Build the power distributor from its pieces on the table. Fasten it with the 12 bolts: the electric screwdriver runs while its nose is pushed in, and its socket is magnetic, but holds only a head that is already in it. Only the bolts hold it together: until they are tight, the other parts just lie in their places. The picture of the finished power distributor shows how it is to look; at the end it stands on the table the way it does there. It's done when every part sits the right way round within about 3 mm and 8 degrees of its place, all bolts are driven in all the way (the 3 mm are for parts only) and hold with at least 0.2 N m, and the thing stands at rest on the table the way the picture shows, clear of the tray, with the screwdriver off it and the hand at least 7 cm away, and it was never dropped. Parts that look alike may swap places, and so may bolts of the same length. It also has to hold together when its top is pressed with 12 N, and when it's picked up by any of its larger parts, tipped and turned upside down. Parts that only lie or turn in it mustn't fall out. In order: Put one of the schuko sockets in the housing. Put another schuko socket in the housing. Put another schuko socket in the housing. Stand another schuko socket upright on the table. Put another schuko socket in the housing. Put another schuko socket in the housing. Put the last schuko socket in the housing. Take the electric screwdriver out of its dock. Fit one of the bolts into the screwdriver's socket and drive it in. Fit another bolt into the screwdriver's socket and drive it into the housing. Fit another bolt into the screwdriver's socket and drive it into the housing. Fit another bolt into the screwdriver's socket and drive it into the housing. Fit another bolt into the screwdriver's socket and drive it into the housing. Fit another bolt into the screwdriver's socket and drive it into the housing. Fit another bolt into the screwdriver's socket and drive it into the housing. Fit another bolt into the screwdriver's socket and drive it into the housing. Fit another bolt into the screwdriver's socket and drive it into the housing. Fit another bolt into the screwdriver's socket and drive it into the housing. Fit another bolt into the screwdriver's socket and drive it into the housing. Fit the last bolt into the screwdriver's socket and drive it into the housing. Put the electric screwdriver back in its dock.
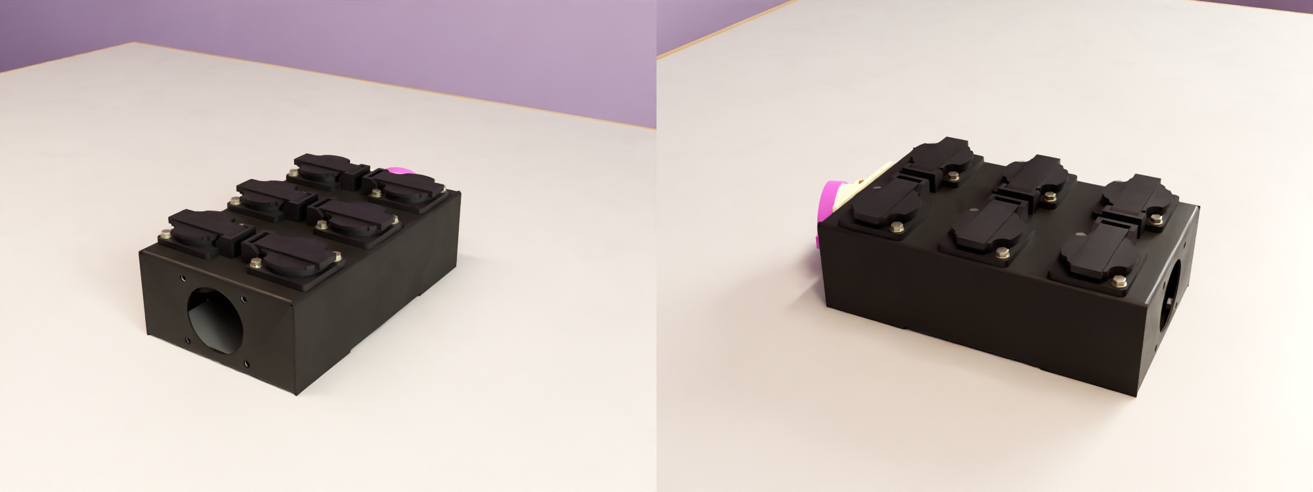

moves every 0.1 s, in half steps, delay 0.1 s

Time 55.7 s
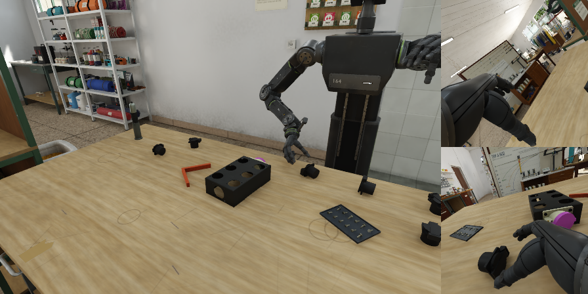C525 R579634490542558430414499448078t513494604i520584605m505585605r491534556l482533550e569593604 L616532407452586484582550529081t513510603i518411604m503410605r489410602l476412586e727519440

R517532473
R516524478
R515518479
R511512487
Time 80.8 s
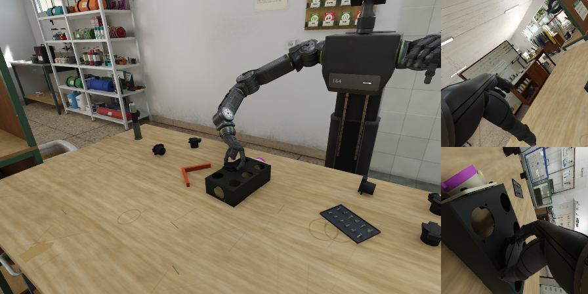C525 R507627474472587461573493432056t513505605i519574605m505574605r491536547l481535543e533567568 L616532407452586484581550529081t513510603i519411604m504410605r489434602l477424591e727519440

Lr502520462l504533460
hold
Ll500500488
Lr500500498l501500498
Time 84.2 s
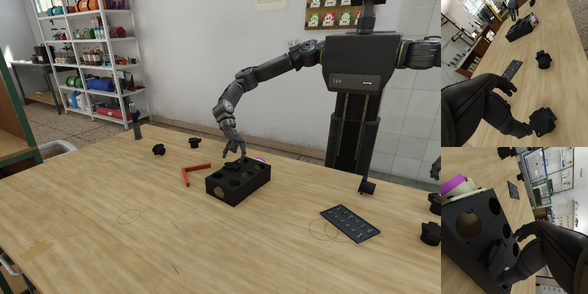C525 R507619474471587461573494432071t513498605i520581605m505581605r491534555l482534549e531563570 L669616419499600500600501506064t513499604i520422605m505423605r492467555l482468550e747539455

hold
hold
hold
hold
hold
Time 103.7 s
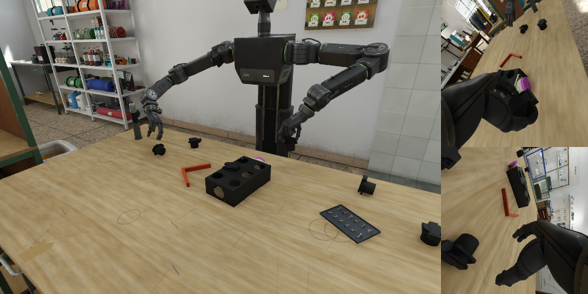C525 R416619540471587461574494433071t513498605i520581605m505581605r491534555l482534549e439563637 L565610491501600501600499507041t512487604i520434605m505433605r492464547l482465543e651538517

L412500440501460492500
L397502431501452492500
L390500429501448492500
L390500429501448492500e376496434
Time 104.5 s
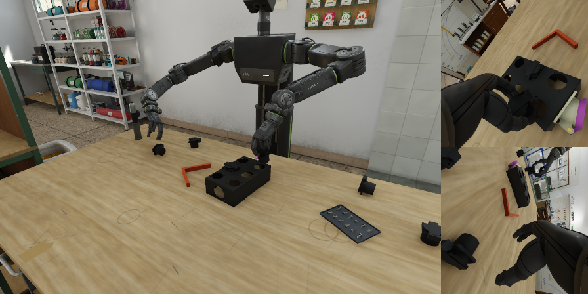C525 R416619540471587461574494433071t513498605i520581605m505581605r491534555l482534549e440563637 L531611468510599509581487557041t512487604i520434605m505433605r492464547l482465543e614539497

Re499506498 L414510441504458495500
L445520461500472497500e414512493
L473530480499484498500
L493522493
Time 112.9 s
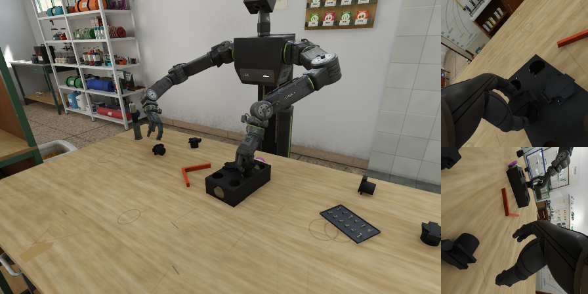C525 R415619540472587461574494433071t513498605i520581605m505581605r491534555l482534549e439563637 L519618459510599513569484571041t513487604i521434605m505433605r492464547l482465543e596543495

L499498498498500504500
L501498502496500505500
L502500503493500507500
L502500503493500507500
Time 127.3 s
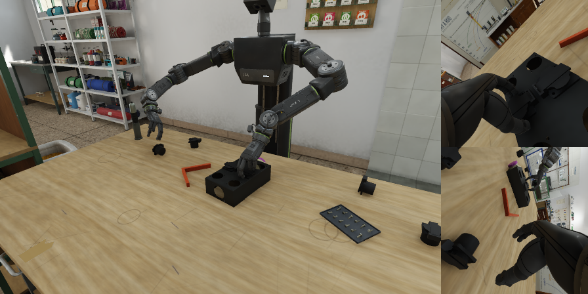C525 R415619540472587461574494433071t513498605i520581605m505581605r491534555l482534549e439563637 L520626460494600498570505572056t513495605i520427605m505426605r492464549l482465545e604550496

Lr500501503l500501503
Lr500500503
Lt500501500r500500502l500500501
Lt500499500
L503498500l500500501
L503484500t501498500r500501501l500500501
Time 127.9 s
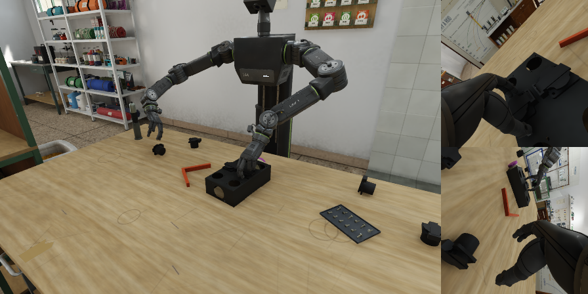C525 R415619540472587461574494433071t513498605i520581605m505581605r491534555l482534549e439563637 L520627460495600498570505572060t512499605i520426605m505426605r492465554l482466548e604550496

L503466500i500499500m500499500
L514454500496500498500t500499500r500501501l501501501
L530454498493498493500t500501500i500497500m500497500
L565468498487496485500
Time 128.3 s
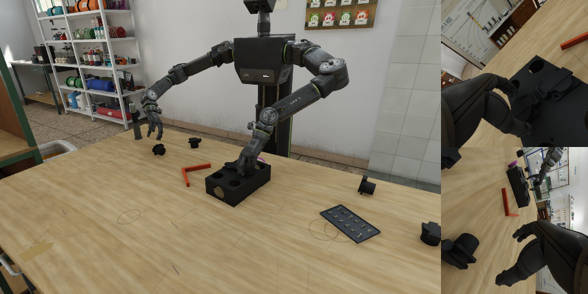C525 R415619540472588461574494433071t513498605i520581605m505581605r491534555l482534549e439563637 L521621460495600497570505572059t513497605i520426605m505425605r492466555l482467550e607547496

L596484500481494477500e557478508
L622496501476492470500t500501500i500499500m500499500
L630502503474492467500m500499500
L634502502473490465500
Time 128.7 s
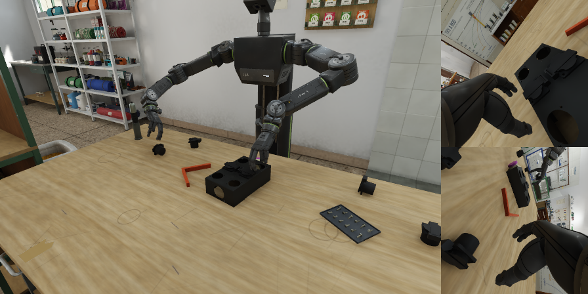C525 R415619540472587461574494433071t513498605i520581605m505581605r491534555l482534549e439563637 L537619459508599486568505573063t513498605i520423605m505423605r492466555l482467550e618544498

L633502500474490464500
L635502499474490464500
L638504500474492464500e560494526
L636504501474492464500
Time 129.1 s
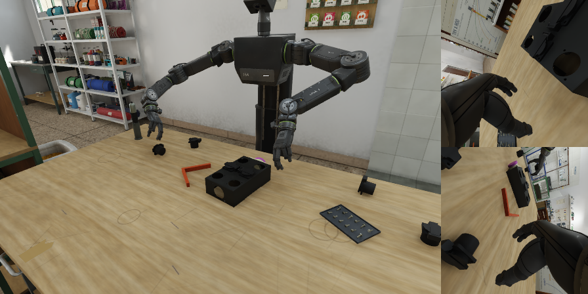C525 R416619540472588461574494433071t513498605i520581605m505581605r491534555l482534549e439563637 L563619459531590471564503577063t513499605i520423605m505423605r492466555l482467550e630543503

L633502500474492464500
L633502500475490461500
L635508499475490461500
L634516498476490463500
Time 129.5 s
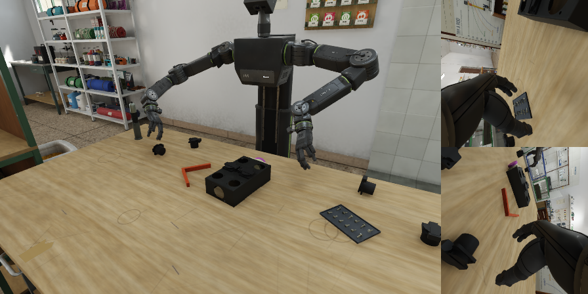C525 R416619540472587461574494433071t513498605i520581605m505581605r491534555l482534549e439563637 L583619458548579461561502579063t513499605i520423605m505423605r492466555l482467550e640543508

L629526498477492465500
L622536499478492466500
L613542500479492468500
L582546501485494476500
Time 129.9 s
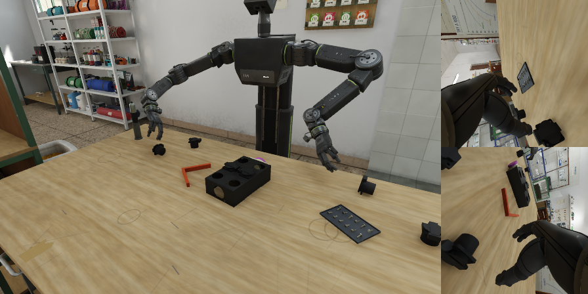C525 R416619540471587461574494433071t513498605i520581605m505581605r491534555l482534549e439564637 L605623458564562455558500582063t513499605i520423605m505423605r492466555l482467550e645545512

L546548502
L517536503e485522493
hold
hold
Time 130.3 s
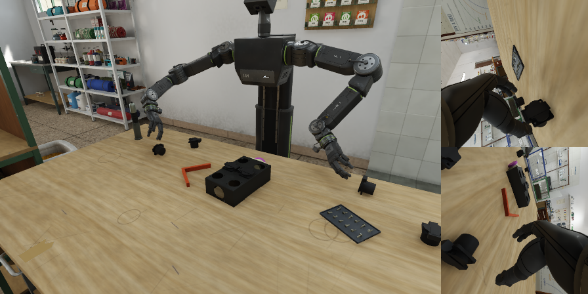C525 R416619540471588461574494433071t513498605i520581605m505581605r491534555l482534549e439563637 L613630457570554453556500583063t513499605i520423605m505423605r492466555l482467550e644548512

hold
hold
hold
hold
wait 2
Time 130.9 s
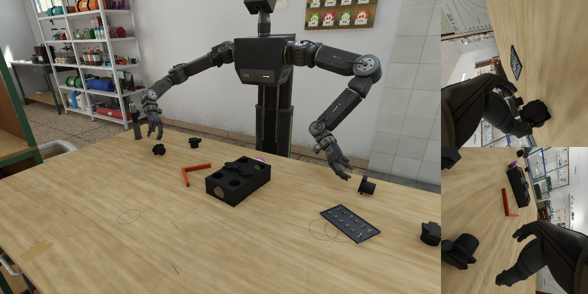C525 R416619540471587461574494433071t513498605i520581605m505581605r491534555l482534549e439563637 L613631458570554453556500583063t513499605i520423605m505423605r492466555l482467550e644549512

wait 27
L503502500
L510512493
L520522486
L528532480497500500500
L532536479
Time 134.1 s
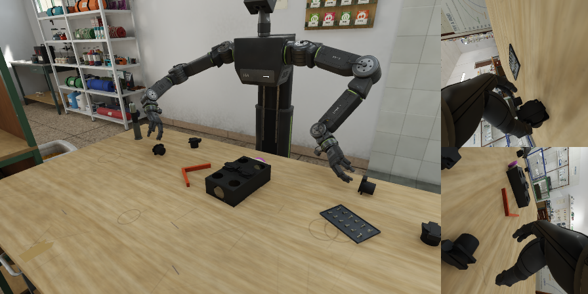C525 R416619540471587461574494433071t513498605i520581605m505581605r491534555l482534549e439563637 L616634455570554453556500583063t513499605i520423605m505423605r492466555l482467550e643550511

L530532481
L527526483
L524520485
L523514488
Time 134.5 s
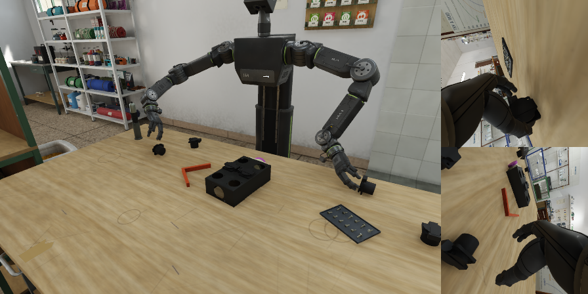C525 R416619540471587461574494433071t513498605i520581605m505581605r491534555l482534549e439563637 L621639452570553453556501583063t513499605i520423605m505423605r492466555l482467550e641552511

hold
L508502497
hold
hold
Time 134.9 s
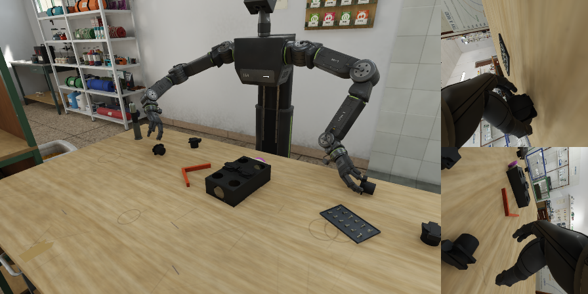C525 R416619540471587461574494433071t513498605i520581605m505581605r491534555l482534549e439563637 L622640451570553453556500583063t513499605i520423605m505423605r492466555l482467550e641552511

Lt500499500i500502500m500501500
Lt500495500i500505500m500505500
Li500505500
Lt500495500i500505500m500505500
Lt500495500i500505500m500505500
Li500505500m500505500
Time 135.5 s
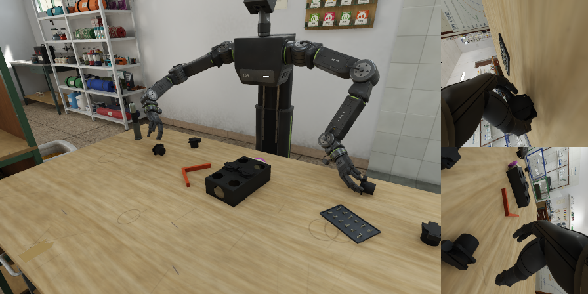C525 R416619540471587461574494433071t513498605i520581605m505581605r491534555l482534549e439563637 L622640451570553453556501583052t513493605i520429605m505428605r492466555l482467550e641552511

Lt500496500i500505500m500505500
Lt500496500i500505500m500505500
Lt500501500i500502500m500500499
Lt500493500i499502500m500503499
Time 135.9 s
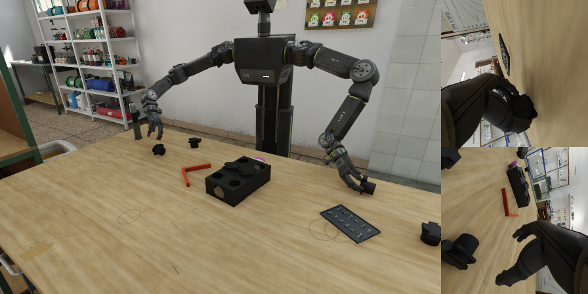C525 R416619540471588461574494433071t513498605i520581605m505581605r491534555l482534549e439563637 L622640451570553453556501583045t513491605i520434605m505432606r492466555l482467550e641552511

Lt501485498i499506499m500506498r500500498l500500498
Lt501477496i499510499m500510498
Lr500500497
Lt501479496i499513498m500512498l501500498
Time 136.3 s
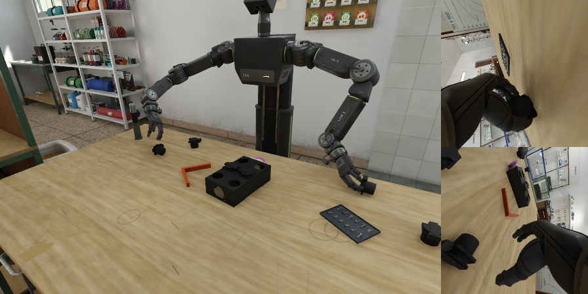C525 R416619540471587461574494433071t513498605i520581605m505581605r491534555l482534549e439563637 L622640451570553453556501583040t513487604i520437605m505432605r492467554l482467548e641552511

Lm500515496r500500498
L501500502i499509498r500500498l501500498
Lt501479495r500500498l500500498
Lr500500498
Lm500514497r500500498l500500498
Lr500499498l500499499
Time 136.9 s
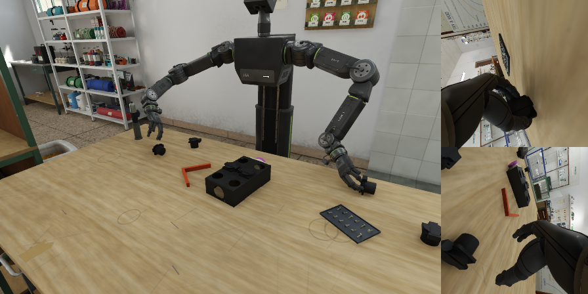C525 R416619540471587461574494433071t513498605i520581605m505581605r491534555l482534549e439563637 L622640451570553452556501583039t513486604i520437605m505433606r492466549l482467544e641552511

Ll500499499
Lr500499499
Lr500499499l500499499
hold
Lt500480496
Lr499499499l500499499
hold
hold
hold
Lr500499500
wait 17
Lm500515496
hold
hold
hold
hold
hold
hold
hold
hold
Lt501479496
hold
hold
hold
hold
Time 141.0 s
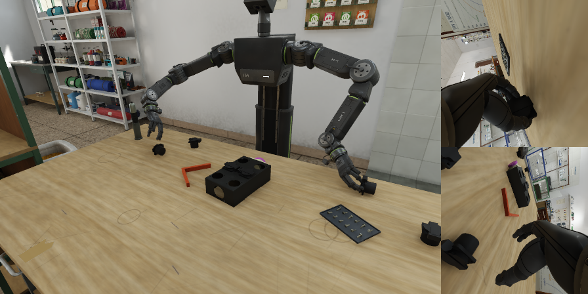C525 R416619540471587461574494433071t513498605i520581605m505581605r491534555l482534549e439563637 L622640451570553452556501583039t513487605i520438605m505433606r491464547l482465542e641552511

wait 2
L501498502
L501484502
L502464503
L492442503502500503500i499508499
L474430504506500508500m499514496
L446420504510500515500
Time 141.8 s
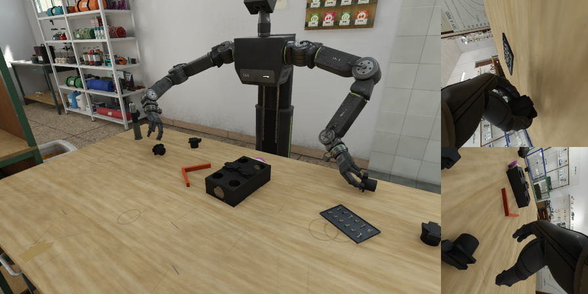C525 R416619540471587461574494433071t513498605i520581605m505581605r491534555l482534549e439563637 L621633451569555453556500583039t513487605i520438605m505433606r491464547l482465542e646548513

L424414503517502520500
L409412504520502525500t501479495
L402414504521502526500
L397424505523502528500
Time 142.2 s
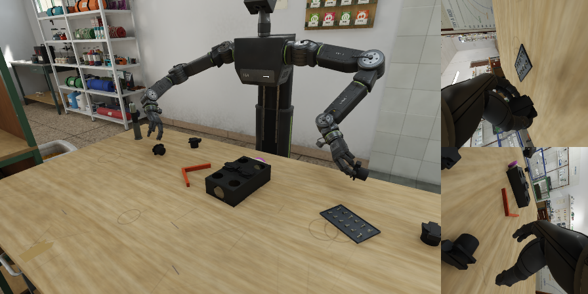C525 R416619540471588461574494433071t513498605i520581605m505581605r491534555l482534549e439563637 L609621452562567459556499583039t513487605i521438605m504433606r491464547l482465542e649543515

L391436506523502528500
L384454507524502530500e462488468
L377470504525502531500
L373484505529504533500t500480496m501514496
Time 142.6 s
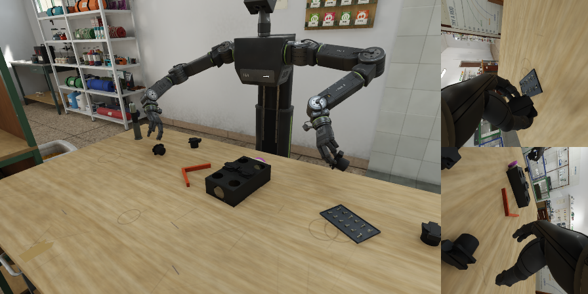C525 R416619540471587461574494433071t513498605i520581605m505581605r491534555l482534549e439563637 L590611453549581468558497582038t514486604i521438605m504433606r491464547l482465542e644541511

L370490504529504533500
L370492507529504533500e431500456
L368494508529502533500
L369494510529502533500
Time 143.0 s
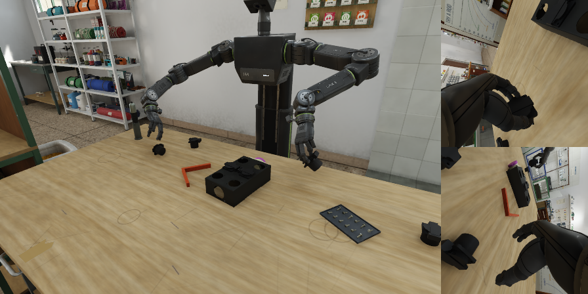C525 R416619540471587461574494433071t513498605i520581605m505581605r491534555l482534549e439564637 L567610454532593482560494580038t513486604i521438605m505433605r491464547l482465542e633542504

L371494509529502533500t500479495
L372496510529502533500
L375496508529502533500
L373498508529502533500
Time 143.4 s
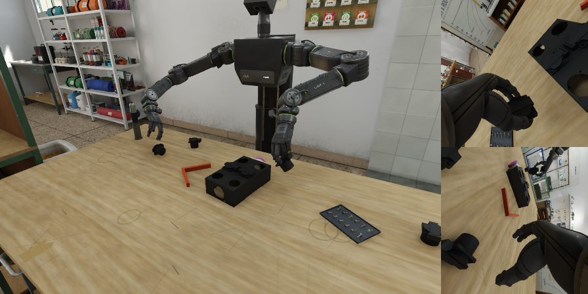C525 R416619540471587461574494433071t513498605i520581605m505581605r491534555l482534549e439564637 L545610456514599499562492578038t513486604i521438605m505433605r491464547l482465542e620543498

L371500506531502532500e411516482
L371500506531502532500
L374502507532502534500
L377502507529502533500
